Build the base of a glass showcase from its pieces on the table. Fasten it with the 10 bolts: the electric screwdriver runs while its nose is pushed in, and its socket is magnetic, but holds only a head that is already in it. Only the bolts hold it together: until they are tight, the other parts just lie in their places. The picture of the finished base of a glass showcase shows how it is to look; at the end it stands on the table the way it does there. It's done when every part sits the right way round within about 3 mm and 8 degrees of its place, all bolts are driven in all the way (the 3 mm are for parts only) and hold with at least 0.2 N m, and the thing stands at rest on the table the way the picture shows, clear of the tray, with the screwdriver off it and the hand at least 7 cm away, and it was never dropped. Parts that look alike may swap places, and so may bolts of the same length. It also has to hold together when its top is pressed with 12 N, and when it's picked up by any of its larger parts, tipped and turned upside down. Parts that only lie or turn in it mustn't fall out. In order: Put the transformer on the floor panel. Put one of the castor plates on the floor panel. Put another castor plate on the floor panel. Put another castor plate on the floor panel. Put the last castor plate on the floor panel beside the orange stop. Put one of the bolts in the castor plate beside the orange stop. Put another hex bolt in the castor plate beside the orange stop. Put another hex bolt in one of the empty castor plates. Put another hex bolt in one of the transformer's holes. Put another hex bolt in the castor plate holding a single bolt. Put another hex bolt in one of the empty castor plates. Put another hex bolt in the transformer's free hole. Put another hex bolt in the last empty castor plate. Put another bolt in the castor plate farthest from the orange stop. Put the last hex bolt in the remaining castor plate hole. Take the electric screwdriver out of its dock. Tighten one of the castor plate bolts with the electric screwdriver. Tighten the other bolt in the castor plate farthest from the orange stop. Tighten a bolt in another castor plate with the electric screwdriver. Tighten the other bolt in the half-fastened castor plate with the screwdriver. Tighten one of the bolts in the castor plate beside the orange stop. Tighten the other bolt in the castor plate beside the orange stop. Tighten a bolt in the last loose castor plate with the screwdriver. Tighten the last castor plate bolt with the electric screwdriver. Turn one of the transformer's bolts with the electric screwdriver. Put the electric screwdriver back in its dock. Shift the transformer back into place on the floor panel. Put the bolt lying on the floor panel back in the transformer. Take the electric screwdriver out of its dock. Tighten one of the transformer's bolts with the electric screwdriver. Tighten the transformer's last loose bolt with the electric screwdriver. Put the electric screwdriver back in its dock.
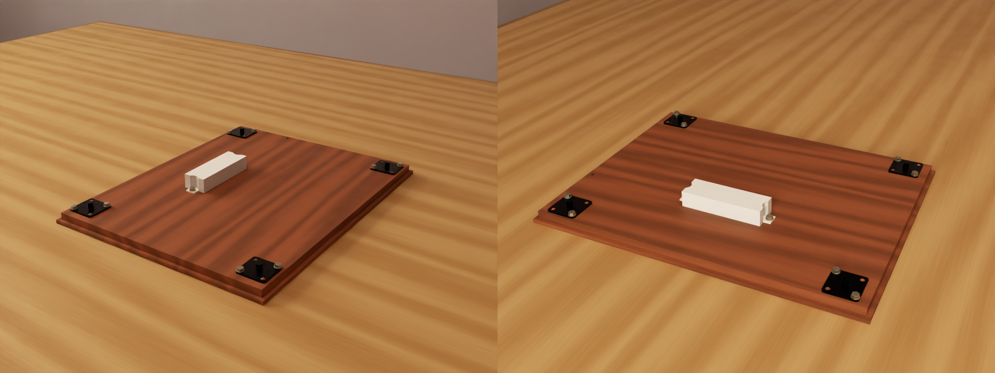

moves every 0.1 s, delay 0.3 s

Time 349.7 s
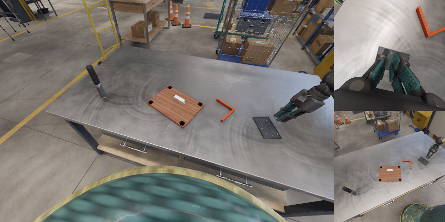C550 R642633350470595497493501600012e678531243

R503510495493472510500
R503511495491473512500
R504511496489475513500
R504511498486477514500
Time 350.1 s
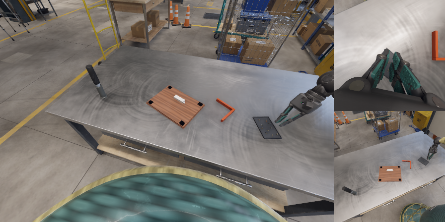C550 R643637347463591480452500588012e679536250

R503513500482482514500
R503517501480487513500
R503519502482491512500
R501520502486496509500
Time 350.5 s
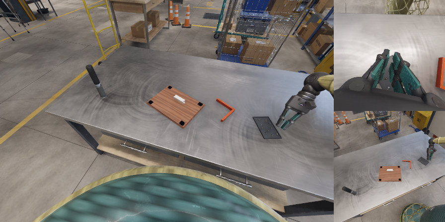C550 R645642346460577451423500563012e674539269

R500516501491499505500
R500509499495499502500
R500504499498499501500
hold
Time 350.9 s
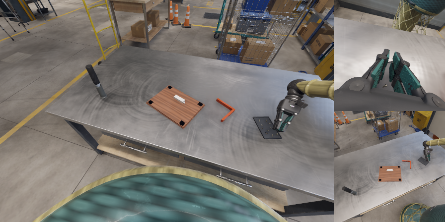C550 R646650346456554428415499552012e667549289

R499500500
hold
hold
hold
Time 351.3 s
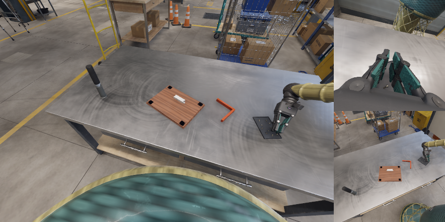C550 R647653346455549425414499551012e666552293

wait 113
R499500499
R499502498
R498503496500501500500
R497505495
R498507496
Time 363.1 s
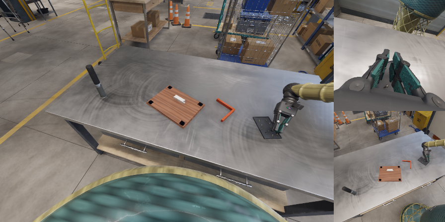C550 R647653346455549425414500551012e666552293

R499507497
R499506499
R499504500
hold
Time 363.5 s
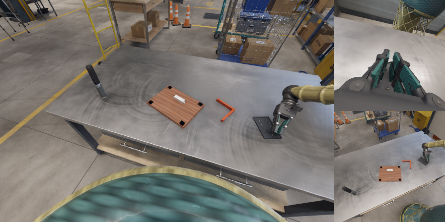C550 R646655345455549426415500552012e666553293

R500500500
hold
hold
hold
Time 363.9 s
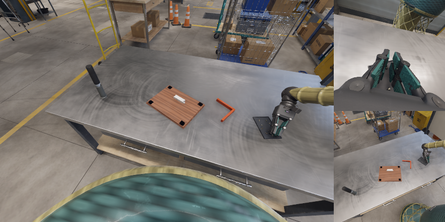C550 R646657344455549426415500552012e666554293

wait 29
R499500500500500500488
hold
hold
hold
hold
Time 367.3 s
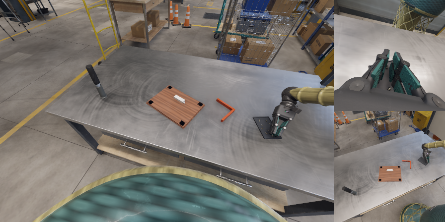C550 R646657344455549426415500552009e666554293

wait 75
R499498499
R499496499
R499491500e503498495
R500484501
R498478501501500499500
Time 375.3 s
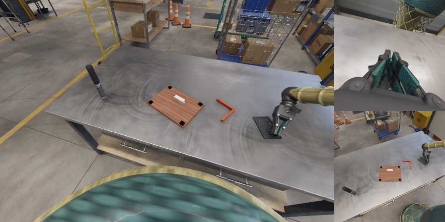C550 R646657344455549426415500552006e666554293

R493476503502501498500
R484479507504501497500
R474485512506501496500
R465492517509501495500
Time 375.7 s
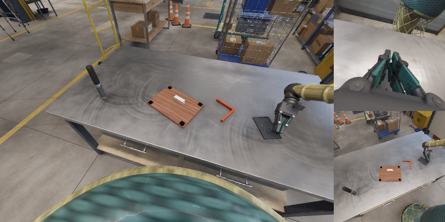C550 R645650344455551426415500552006e667551290

R458497521512502493500
R454498524514503492500
R453498525514503491500
R453499525514503491500e489483508
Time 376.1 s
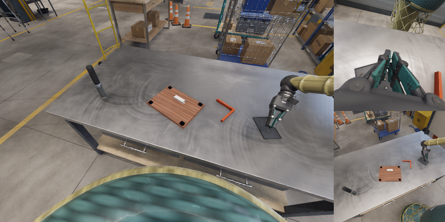C550 R633645350458561433415500553006e666544289

R452501524514503491500
R453502523514503491500
R453502524514503491500
R452501526515503491500
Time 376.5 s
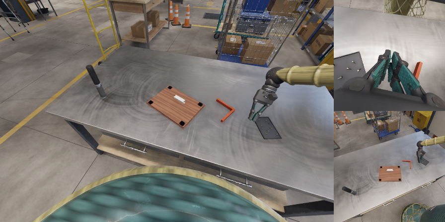C550 R613645361466578448417501556006e662536293

R453500526514503490500e473478520
R453499525514503490500
R453501525514503490500
R452502526514503490500
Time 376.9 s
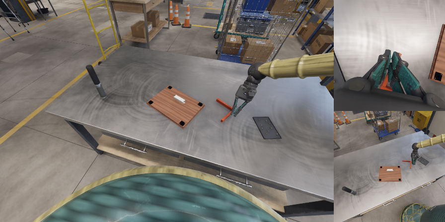C550 R593646371476591466420501559006e652527300

R451502526513502490500
R452504525513502490500e443476530
R455508522512502491500
R462512518510502492500
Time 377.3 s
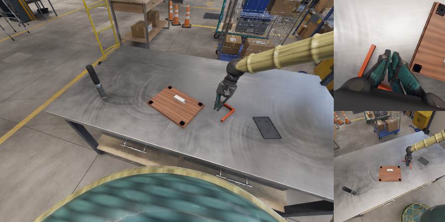C550 R573647382489598486422501563006e635516311

R473515513508501494500
R483513508506501496500
R492508504
R497504502
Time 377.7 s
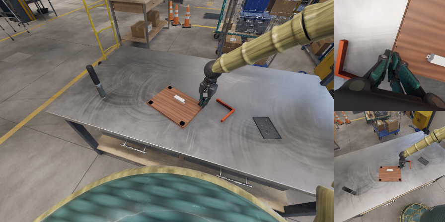C550 R555651391502600501424501565006e611508324

hold
hold
hold
hold
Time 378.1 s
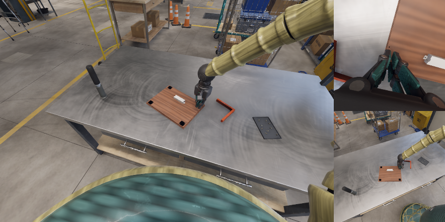C550 R552654393505600504425501566006e601507328

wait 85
R500500499
R500501498
R500502498
R500504499
R500505500
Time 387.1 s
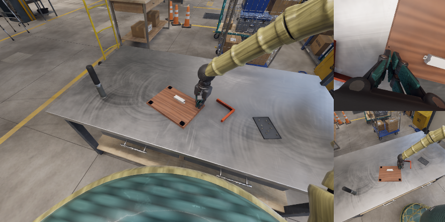C550 R552654393505600504425501566006e601508328

R500505500
R499505500
R499505499
R500504499
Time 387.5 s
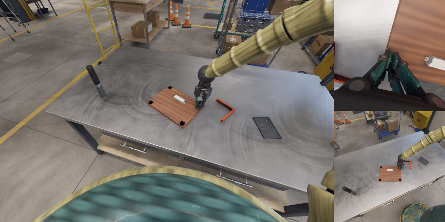C550 R552656392505600505425501566006e601508328

R500502500
R500501500
hold
hold
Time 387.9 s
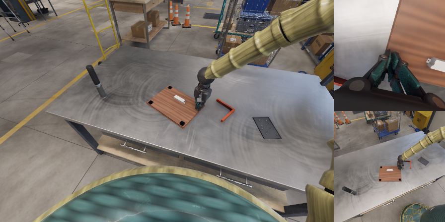C550 R552658392505600505425501566006e600509329

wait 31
R499500500500500500514
R499500500500500500507
hold
hold
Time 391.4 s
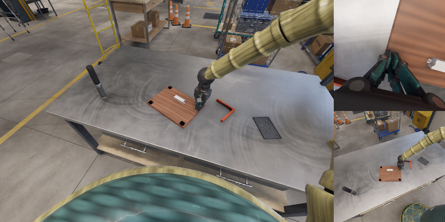C550 R552658392505600505425501566006e600509330

hold
hold
hold
hold
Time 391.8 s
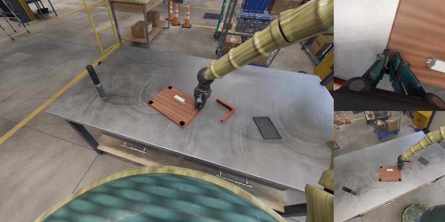C550 R552658392505600505425501566013e600509330

hold
hold
hold
hold
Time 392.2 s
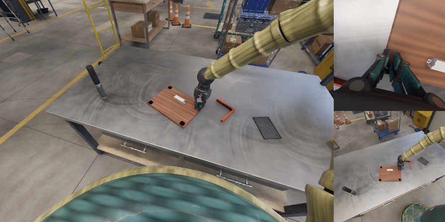C550 R552658392505600505425501566013e600509330

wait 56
R500499500
R500497500
R500494500
R502487499498500502500
R504482498495501504503
R511482497491502508500
R516486496487504512496
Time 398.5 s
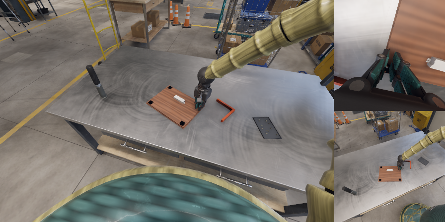C550 R552657392505600505425501566013e600509329

R521491496484509516500e561540486
R524495496483514519500
R526497495484519519506
R526498495487522518500
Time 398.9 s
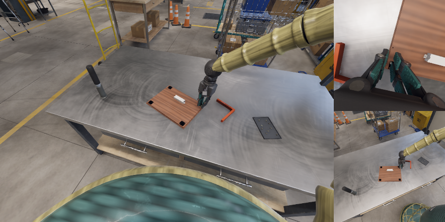C550 R556650391493599492427500568016e617514324

R526498494490525517500
R526499493492527516500
R526499492495528514500
R526499491497529513500
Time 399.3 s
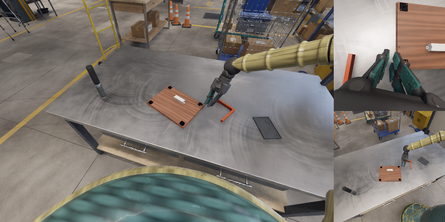C550 R566648389463590477447500585012e639530316

R526498490499530512500
R526499490500530510500
R525500490501530509500
R525499490502530508500
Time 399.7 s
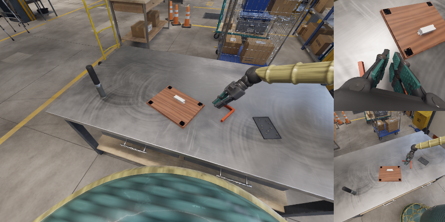C550 R578647386438578491486500599012e658539299

R526499489502531507500
R525498490503531506500
R523499490503531505500
R523499489504531504500
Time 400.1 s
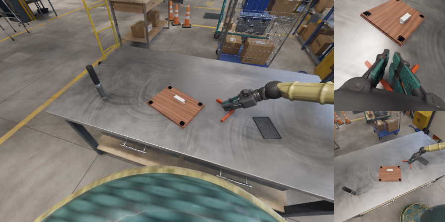C550 R589647382431568522531500595012e673544277

R523499488504531503500
R523500488503531502500
R523501490503532502500
R523501490503532501500
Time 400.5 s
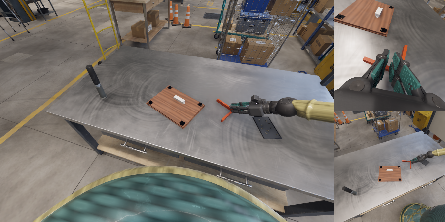C550 R600647377444561556571501571012e679544258

R523501489503532500500e496489504
R523501489502532499500
R523501488502532499500
R522500489502532499500e495500520
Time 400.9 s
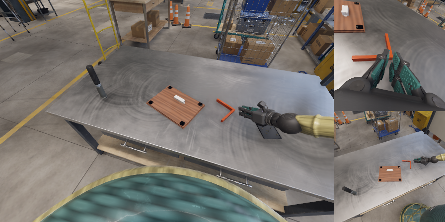C550 R610647372474557578595501531012e679537252

R522500489502532499500
R522499489501532498500
R520500490501532498500
R520500491501532498500e487503539
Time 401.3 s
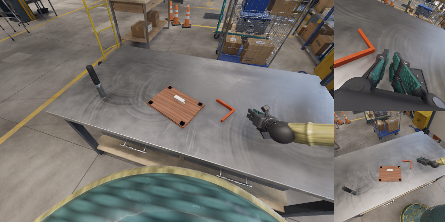C550 R621647367513554583599501484012e677536257

R521501491500533498500
R522501491500532499500
R521500491500532499500e489508530
R520501492500532499500
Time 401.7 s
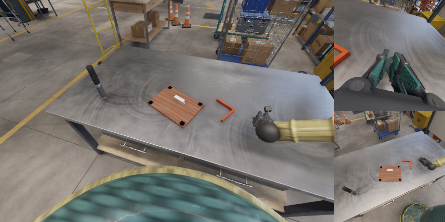C550 R631647362551552569580500441012e673536270

R519505493500530499500
R516509494500527499500
R513513496500521499500
R509514498500514500500
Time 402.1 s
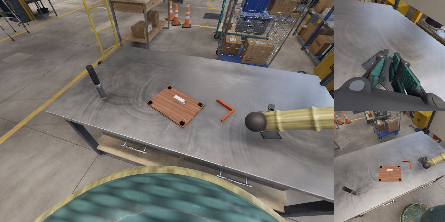C550 R640648357577551538544500410012e669539282

R505511499500508500500
R501506500
hold
hold
